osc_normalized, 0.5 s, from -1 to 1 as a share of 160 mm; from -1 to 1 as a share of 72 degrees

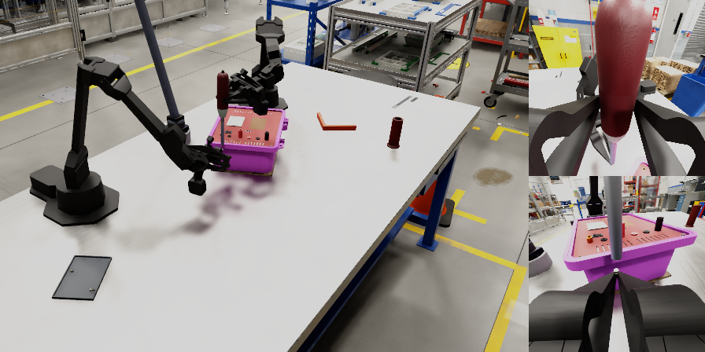R 298 -121 102, -16 93 -34, 98 17 0, 2. L 299 -105 277, -34 -91 -25, -94 35 0, 35. Camera 1162 -1195 852, -47 72 -52, 83 56 3

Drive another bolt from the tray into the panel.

[0.010, 0.000, 0.019, 0.033, 0.013, -0.008, 1.00, 0.001, 0.000, -0.006, 0.000, 0.000, 0.000, 0.26]
